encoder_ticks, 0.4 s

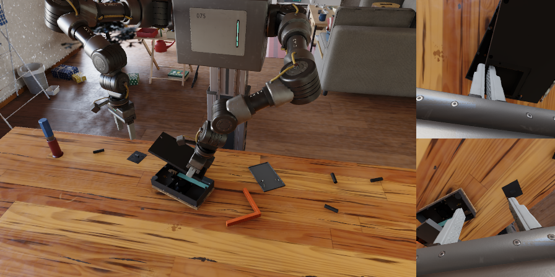R joints 106 36 -124 118 -62 1 18, 460 -269 234, 0 0 -100, -50 -87 0, 76. L joints 84 13 -113 88 -43 2 -110, 524 2 146, 0 -41 -91, -100 7 -3, 6. Torso joints 828. Base. Camera 1225 274 892, -75 -22 -62, -27 96 -2
3258,2457,635,3386,1337,2056,2250,76,3007,2194,768,3044,1561,2070,796,6,828,0,0,2048

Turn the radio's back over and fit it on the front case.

3258,2457,636,3386,1337,2056,2250,76,3044,1988,664,2894,1398,2116,756,0,828,0,0,2048
